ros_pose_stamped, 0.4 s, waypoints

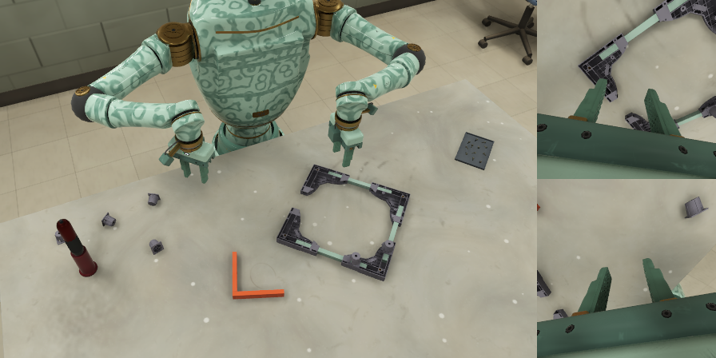R 453 -289 151, 0 0 -100, -68 -73 0, 44. L 519 120 152, 0 0 -100, 100 0 0, 52. Base. Camera 1307 -383 1086, -62 22 -75, 34 94 0
right_pose: {position: {x: 0.4535, y: -0.2893, z: 0.1506}, orientation: {x: -0.930, y: 0.366, z: -0.001, w: 0.000}}
right_gripper: {position: 0.0437}
left_pose: {position: {x: 0.5192, y: 0.1201, z: 0.1518}, orientation: {x: -0.706, y: -0.708, z: 0.000, w: 0.000}}
left_gripper: {position: 0.0520}
base: {forward: 0.0000, left: 0.0000, turn_left: 0.000}

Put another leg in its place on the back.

right_pose: {position: {x: 0.4523, y: -0.2885, z: 0.1510}, orientation: {x: -0.931, y: 0.366, z: -0.002, w: 0.000}}
left_pose: {position: {x: 0.5189, y: 0.1211, z: 0.1518}, orientation: {x: -0.706, y: -0.708, z: 0.000, w: -0.001}}
base: {forward: -0.0010, left: -0.0147, turn_left: -0.100}
